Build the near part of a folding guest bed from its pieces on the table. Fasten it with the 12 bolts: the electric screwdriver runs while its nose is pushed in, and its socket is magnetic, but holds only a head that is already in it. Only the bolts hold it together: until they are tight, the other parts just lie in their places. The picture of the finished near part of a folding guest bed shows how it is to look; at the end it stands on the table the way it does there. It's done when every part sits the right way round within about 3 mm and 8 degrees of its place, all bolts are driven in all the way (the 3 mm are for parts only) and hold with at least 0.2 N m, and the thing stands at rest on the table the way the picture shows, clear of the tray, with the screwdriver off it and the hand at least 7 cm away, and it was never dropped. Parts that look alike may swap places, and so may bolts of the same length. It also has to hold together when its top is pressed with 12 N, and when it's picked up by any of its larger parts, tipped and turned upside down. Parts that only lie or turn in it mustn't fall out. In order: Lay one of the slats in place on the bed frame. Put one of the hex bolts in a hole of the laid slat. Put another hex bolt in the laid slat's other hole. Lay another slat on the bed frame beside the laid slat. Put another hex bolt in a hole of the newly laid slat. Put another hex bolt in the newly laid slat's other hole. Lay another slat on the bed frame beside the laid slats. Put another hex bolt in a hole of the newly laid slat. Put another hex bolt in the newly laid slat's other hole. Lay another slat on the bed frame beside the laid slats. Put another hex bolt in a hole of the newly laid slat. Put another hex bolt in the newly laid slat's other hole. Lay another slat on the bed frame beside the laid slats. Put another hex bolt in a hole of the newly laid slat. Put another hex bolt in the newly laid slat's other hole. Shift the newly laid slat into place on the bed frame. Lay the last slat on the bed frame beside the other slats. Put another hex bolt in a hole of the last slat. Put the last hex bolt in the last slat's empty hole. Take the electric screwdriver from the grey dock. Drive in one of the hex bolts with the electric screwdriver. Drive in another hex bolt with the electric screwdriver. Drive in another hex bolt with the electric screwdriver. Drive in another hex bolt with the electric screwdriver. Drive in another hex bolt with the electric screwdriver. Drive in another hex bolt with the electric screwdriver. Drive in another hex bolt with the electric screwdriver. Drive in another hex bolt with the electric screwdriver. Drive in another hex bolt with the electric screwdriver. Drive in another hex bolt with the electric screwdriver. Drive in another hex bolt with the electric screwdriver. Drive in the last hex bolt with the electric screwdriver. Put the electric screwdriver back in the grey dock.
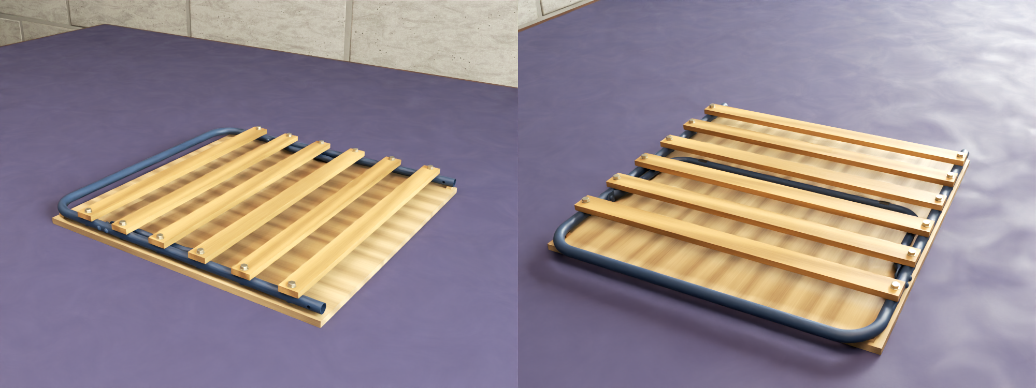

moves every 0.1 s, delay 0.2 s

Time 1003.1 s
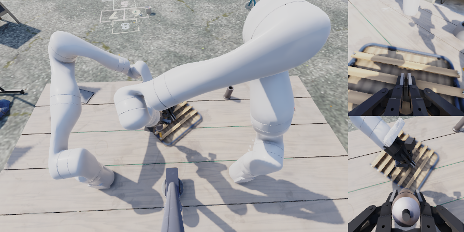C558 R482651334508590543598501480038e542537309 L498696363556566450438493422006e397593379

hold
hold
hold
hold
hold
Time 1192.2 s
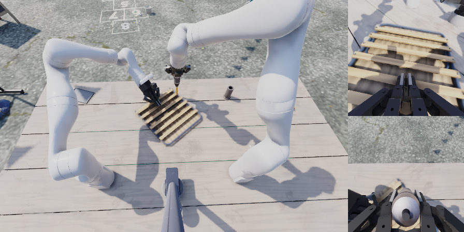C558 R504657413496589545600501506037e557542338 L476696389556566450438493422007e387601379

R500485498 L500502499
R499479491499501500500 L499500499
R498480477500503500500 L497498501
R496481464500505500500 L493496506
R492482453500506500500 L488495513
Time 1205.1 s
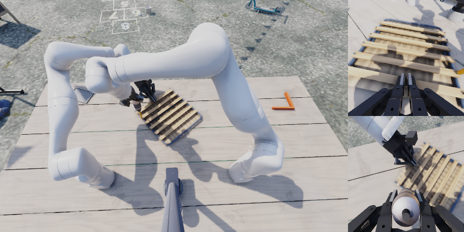C558 R452656367508589544598501480037e518556324 L468696397555566450438493422006e386604380

R500504500
R500506500
hold
R500505500
hold
hold
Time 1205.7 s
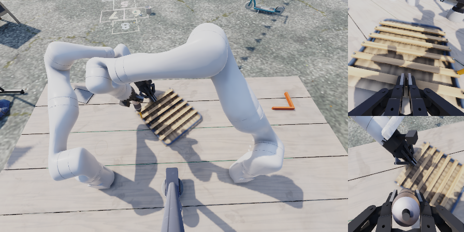C558 R452657367508589544598501480037e518556324 L468696397555566450438493422006e386604380

hold
hold
hold
hold
hold
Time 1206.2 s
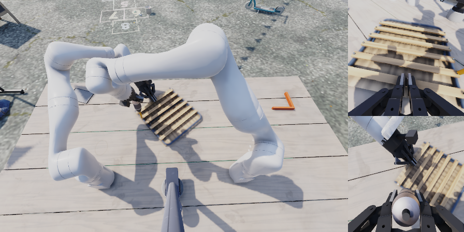C558 R452657367508589544598501480037e518556324 L468696397555566450438493422006e386604380

hold
R500505500
hold
hold
hold
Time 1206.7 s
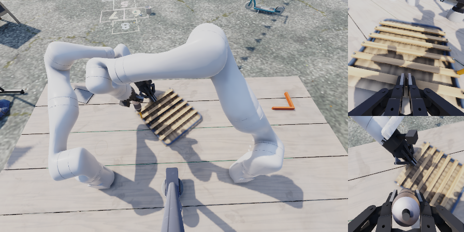C558 R452657367508589544598501480037e517556324 L468696397555566450438493422006e386604380

hold
hold
hold
hold
hold
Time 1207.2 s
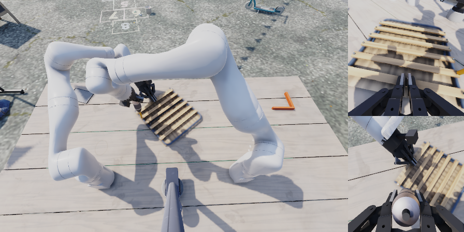C558 R451657367508589544598501480037e517556324 L468696397555566450438493422006e386604380

R500505500
hold
hold
hold
hold
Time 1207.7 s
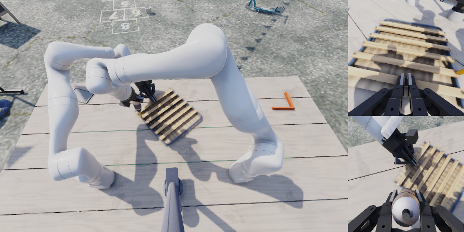C558 R451658367508589544598501480037e517556324 L468696397555566450438493422006e386604380

hold
R500505500
hold
hold
hold
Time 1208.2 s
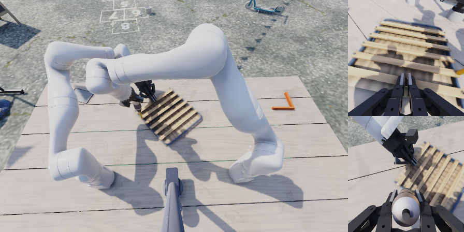C558 R451658367508589544598501480037e517557324 L468696397555566450438493422006e386604380

hold
hold
hold
hold
R501505500
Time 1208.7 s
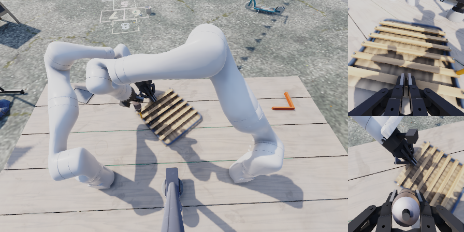C558 R451658367508589544598501480037e517557324 L468696397555566450438493422006e386604380

hold
hold
R500504500
R500504499
hold
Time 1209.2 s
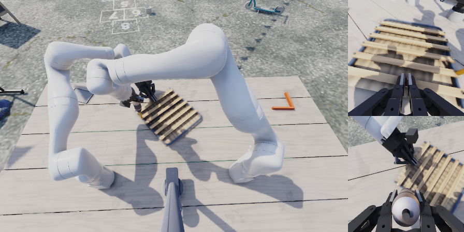C558 R452658367508589544598501481037e517556324 L468696397555566450438493422006e386604380

R500505500
hold
hold
hold
hold
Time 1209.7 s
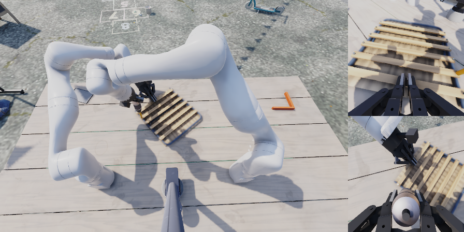C558 R451658367508589544598501480037e517557324 L468696397555566450438493422006e386604380

hold
hold
R500504500500501500500
hold
hold
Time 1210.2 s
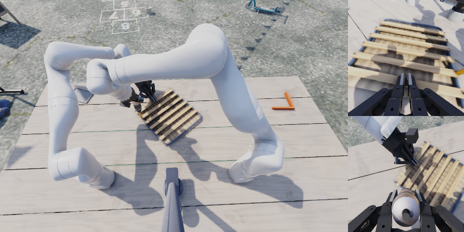C558 R451658367508590544598501480037e517557324 L468696397555566450438493422006e386604380

hold
hold
hold
hold
hold
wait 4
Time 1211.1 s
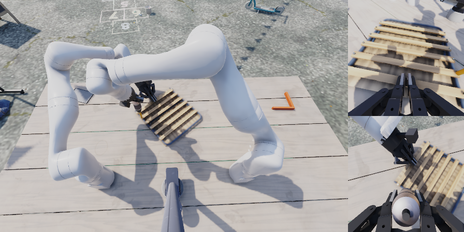C558 R451658367508589544598501480037e517557324 L468696397555566450438493422006e386604380

hold
hold
hold
hold
hold
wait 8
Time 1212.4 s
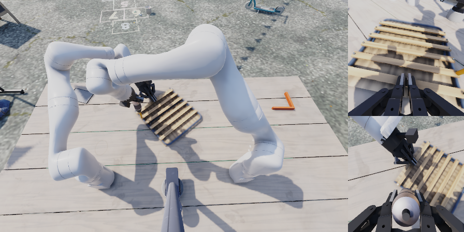C558 R451658367508589544598501480037e517557324 L468696397555566450438493422006e386604380

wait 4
R500501500
R500497499
R500494499
R500492499
R499487501500499500500
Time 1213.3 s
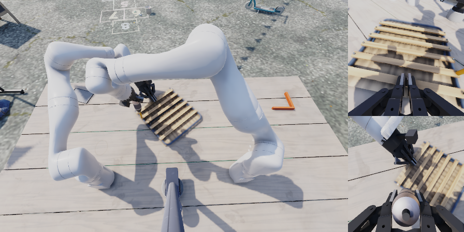C558 R452657367508589544598501480037e517556324 L468696397555566450438493422006e386604380

R497481503500497500500
R492479509500493500500
R489482514500490500500
R486484517500488500500
R487490516500487500500
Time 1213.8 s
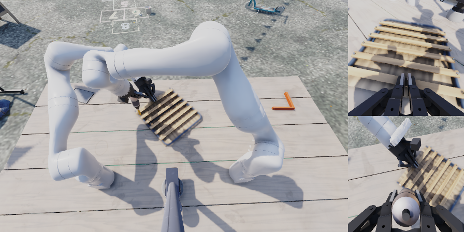C558 R449650370504589545599501489037e520555325 L468696397555566450438493422006e386604380

R489499512500489500500
R492504510500492500500
R496508506
R499506502500498501500
R500503499
